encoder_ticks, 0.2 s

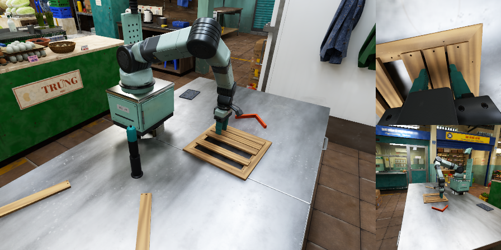R joints 8 66 45 117 -84 42 -80, 358 163 38, 0 -2 -100, 7 100 -2, 46. Camera 711 -725 649, -45 72 -53, 84 54 2
2139,2803,2565,3378,1093,2526,1143,46

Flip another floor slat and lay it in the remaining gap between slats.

2141,2796,2570,3383,1100,2527,1146,46
